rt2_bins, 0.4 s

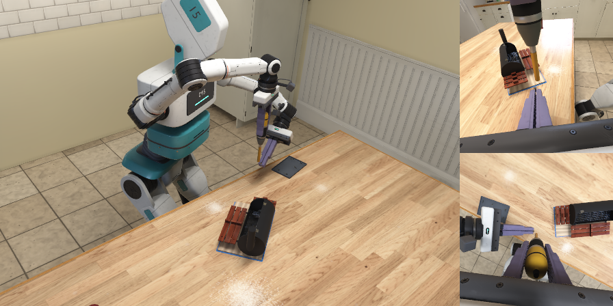R 424 -12 289, 0 -1 -100, 0 -100 1, 36. L 431 15 121, -1 -83 -56, -100 0 0, 2. Base. Camera 935 -1310 1094, -37 75 -55, 88 48 6

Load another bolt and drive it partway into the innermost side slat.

0 134 136 125 128 128 128 203 128 128 128 128 128 128 254 128 128 128
